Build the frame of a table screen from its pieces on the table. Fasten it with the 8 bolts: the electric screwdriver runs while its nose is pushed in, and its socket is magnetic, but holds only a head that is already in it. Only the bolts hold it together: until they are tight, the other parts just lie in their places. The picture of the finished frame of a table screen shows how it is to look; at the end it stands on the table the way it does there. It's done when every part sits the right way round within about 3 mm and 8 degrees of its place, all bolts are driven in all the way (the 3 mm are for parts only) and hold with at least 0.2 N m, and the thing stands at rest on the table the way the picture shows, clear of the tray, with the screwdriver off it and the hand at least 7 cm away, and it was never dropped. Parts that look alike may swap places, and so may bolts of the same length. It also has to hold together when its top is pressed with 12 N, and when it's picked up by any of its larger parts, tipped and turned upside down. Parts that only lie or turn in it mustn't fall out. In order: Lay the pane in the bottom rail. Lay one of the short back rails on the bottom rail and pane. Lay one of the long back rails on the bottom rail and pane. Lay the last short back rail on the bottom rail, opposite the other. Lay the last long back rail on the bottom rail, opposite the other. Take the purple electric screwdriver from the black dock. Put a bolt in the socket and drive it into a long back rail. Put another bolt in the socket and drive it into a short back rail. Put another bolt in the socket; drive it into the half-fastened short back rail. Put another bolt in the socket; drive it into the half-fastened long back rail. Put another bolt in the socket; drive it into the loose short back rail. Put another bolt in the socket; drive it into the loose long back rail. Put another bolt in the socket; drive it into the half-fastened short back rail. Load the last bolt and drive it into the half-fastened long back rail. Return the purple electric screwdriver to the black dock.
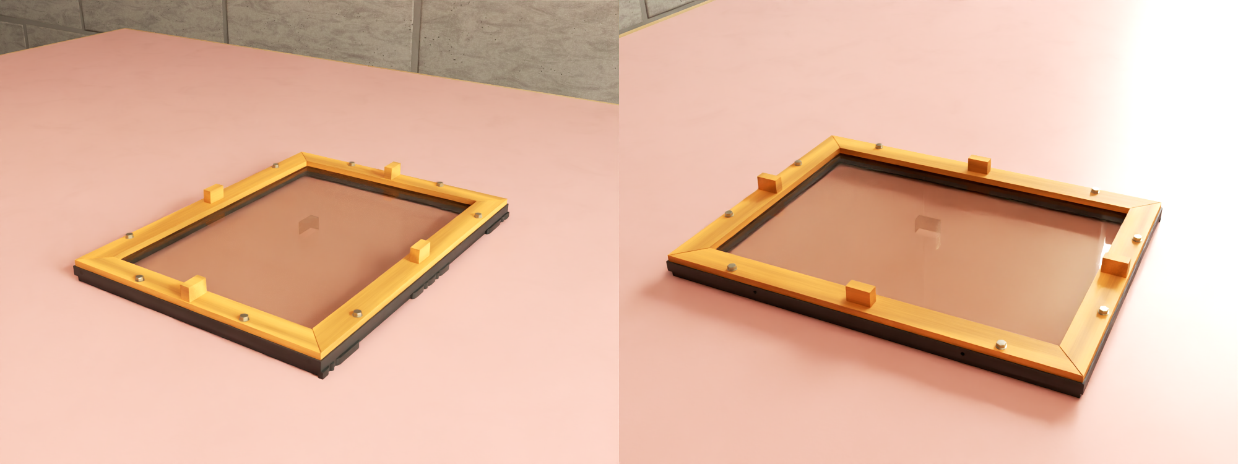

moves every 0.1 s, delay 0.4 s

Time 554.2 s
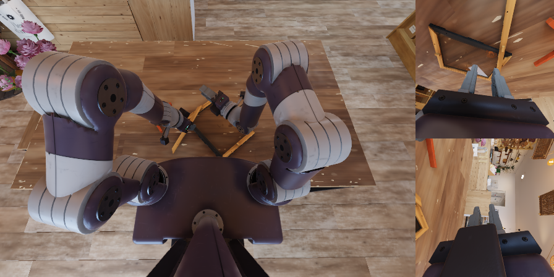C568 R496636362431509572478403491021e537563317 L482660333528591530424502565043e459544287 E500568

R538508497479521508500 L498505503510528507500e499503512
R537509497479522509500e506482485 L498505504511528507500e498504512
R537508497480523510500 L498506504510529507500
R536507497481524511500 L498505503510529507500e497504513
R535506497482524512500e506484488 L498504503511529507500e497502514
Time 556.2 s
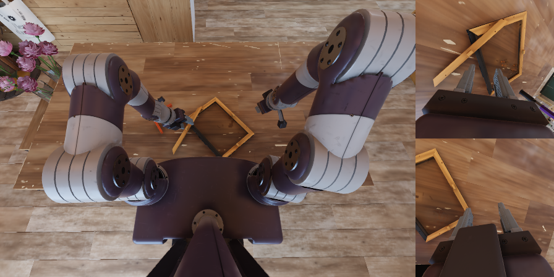C568 R566654353507592540589476539060e555539299 L477674341544588520587453515044e453558304 E500568

R526503494492529504500 L497505501511529503500
R524502494494530503500 L497505501511529503500
R521502495495528503500 L497505501511529503500
R519502496497525502500 L497504502511529502500
R514502497498520501500 L497504502510529502500
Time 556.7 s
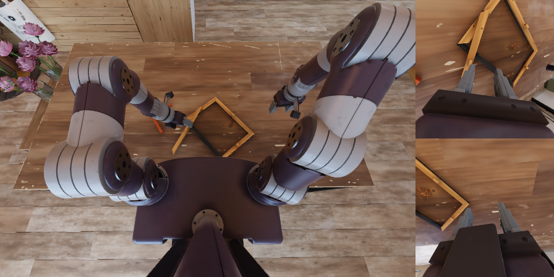C568 R581656349503600509600496506060e563542306 L476676342546588513584461461044e451562306 E500568

R509501497498513501500 L497505502510529502500
R505500498499507500500 L498505502510529501500
R502499499 L497504502510530500500
L496504501510530500500
L496504501510529500500
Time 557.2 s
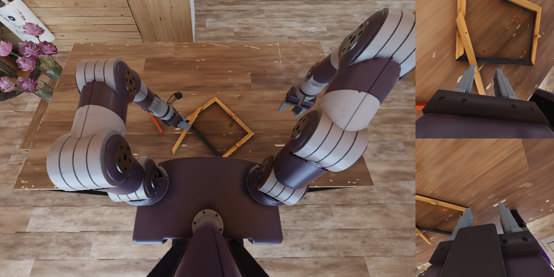C568 R591658347500600501593500462060e570545309 L475679343547588505551477417044e450566309 E500568

L497505501510529500500
L497504501509530499500
L497504501508528499500
L497503501507524499500
L498502501506518499500
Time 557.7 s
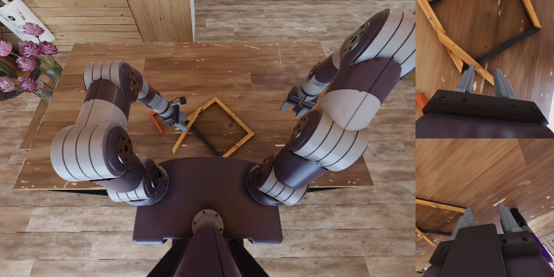C568 R592658347500600500591500459060e571546309 L473682344547588495498495400044e450571312 E500568

L498501501504512499500
L499501499502506499500
L499500499
hold
hold
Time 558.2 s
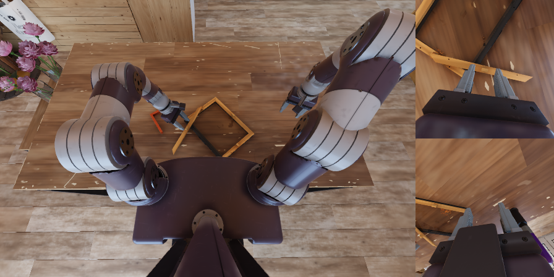C568 R592658347500600500591500459060e571546309 L472684345544589486456508411044e450575315 E500568

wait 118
R497500499500499500484 L500498499
R493501499500497500500 L500495499
R485503499500495500500 L500490499
R475505498500492499500 L499483499
R466506498499488499500 L498479501501497499476
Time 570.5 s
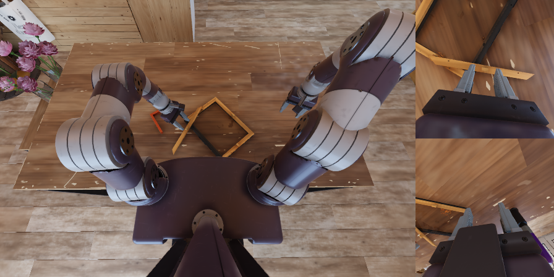C568 R592658347500600500591500459060e571546309 L472684345544589486453509412044e450575316 E500568

R459507499499485499500 L497478504501492498500
R454510499500484499500 L496482508501486496500
R452511498500483499500 L495488512502480495500
R452510499500483499500 L493493515503475493500
R452510498499484499500 L492495517504472492500
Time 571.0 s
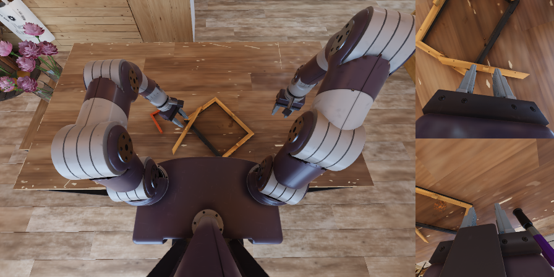C568 R580661347502600499596498473044e566546310 L472677346545588488456511411023e449570313 E500568

R452511497499484499500 L491496519504470492500
R453512496500483500500 L490497518504470492500
R454512497500483500500 L489497518504470491500
R453512497499483500500 L488497518504470491500e496503493
R453511498499483500500 L487496517504470490500e496501497
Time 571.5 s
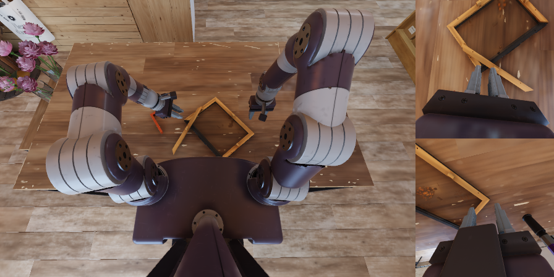C568 R555667346506600499600494503044e552547314 L469672354555583514498518402020e446567307 E500568

R453511499500483500500 L486497517504470490500e497502498
R453511499500483499500 L485497516503470489500e499503499
R453510499499483499500 L484496516503470489500e499503500
R453509499499483500500 L484495515503471488500e500503503
R453509500499484500500 L484495513502471487500
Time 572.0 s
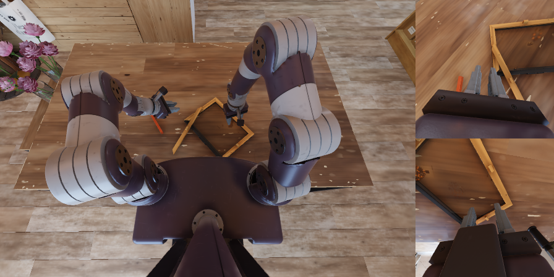C568 R530674345508600500594492534044e535553318 L462671364550571549554519418020e443569303 E500568

R453510500499484500500 L484496512502471486500e502503506
R453512499500483500500 L484496511502472485500
R453512499500483500500 L483497510501473485500
R453512499499483499500 L483497509501473484500
R455510499499484499500 L483495508501473483500
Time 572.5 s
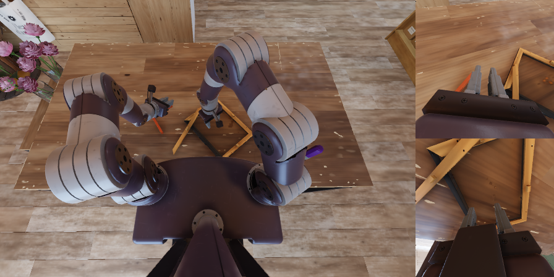C568 R505680345511599501579491561044e518560318 L453670372531560574591504458020e443571303 E500568

R461509498500486500500 L483496506500473482500
R471507498500489501500 L483496505499474482500
R481504499500493501500 L482497505498475482500
R489502500500496501500 L482497504497475482500
R495500500 L481498502496475482500
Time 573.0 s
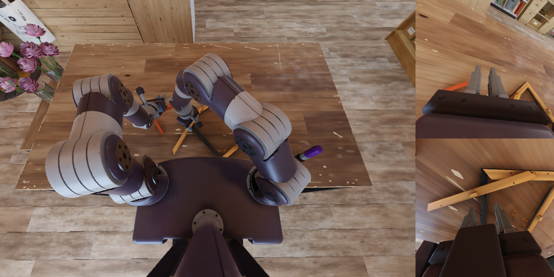C568 R481687345513599503556490582044e502572316 L444669377508553585597475507020e445574305 E500568

R499499499500499500500 L479499500492477484500
R501499499 L477500497487480486500
L475500494482483488500
L473500491477487490500
L472499488475488490500
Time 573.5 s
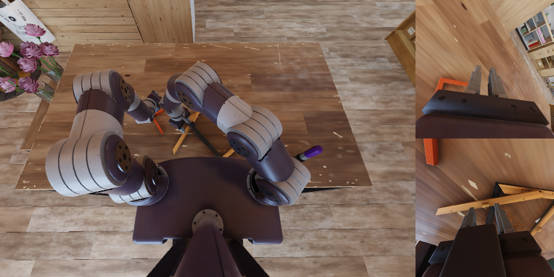C568 R473689344513599504548490587044e496576314 L433669379488558580570448549020e446572306 E500568

L471498485475486489500e483483516
Re502502499 L473497483478483489500e480484521
L475497483483479488500
L477499483487475489500
L479496485490472490500
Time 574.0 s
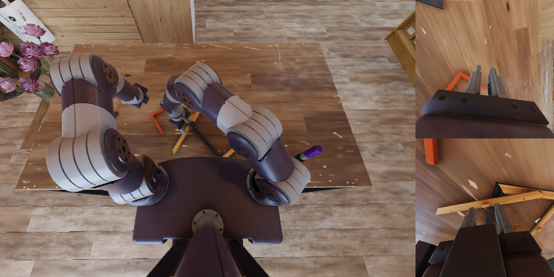C568 R473690344513599504548490587044e496577314 L419670375484586549540460582020e442564308 E500568

L482497484492471491500
L483497485493471492500
L483497485494470493500
L484497484493470493500
L485498484494472494500
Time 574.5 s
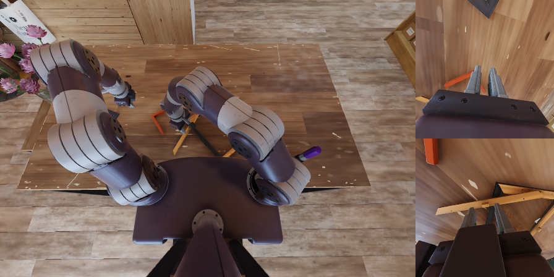C568 R473691344513599504548490587044e497579314 L407671367491598519493480598020e433562314 E500568

L486498486494475495500
L490499489495480497500
L494498492497487498500
L497498495498493499500
L499498497
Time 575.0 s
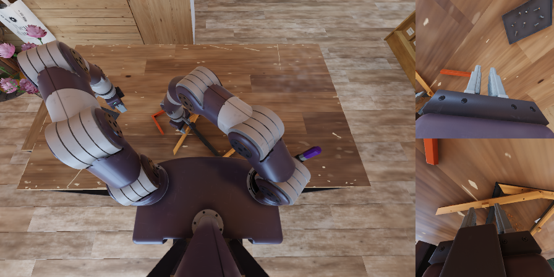C568 R473691344513599504548490587044e497579314 L398670359498600505442495581020e426563314 E500568

L500499498500499500500
L501499499
hold
hold
hold
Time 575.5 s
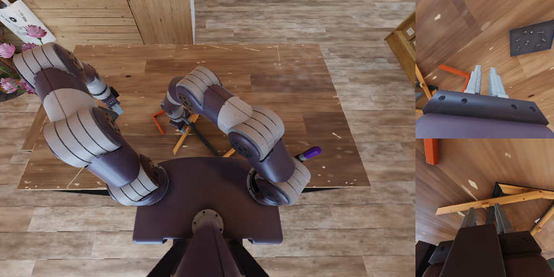C568 R473691344513599504548490587044e497579314 L395670356501600500428501570020e423564314 E500568

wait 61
R501500499
R502502500
R502504500
R502507500
R503510500
R503510500501500499500
R502508500
